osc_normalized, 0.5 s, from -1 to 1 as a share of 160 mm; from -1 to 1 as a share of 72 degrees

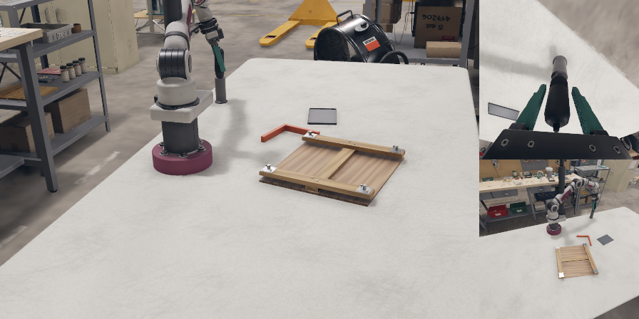R -74 548 896, 22 13 -97, -50 87 0, 52. Camera 624 -1317 1419, -30 86 -41, 95 31 -4

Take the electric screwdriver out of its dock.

[0.000, 0.000, 0.000, 0.000, 0.000, 0.000, 0.83]
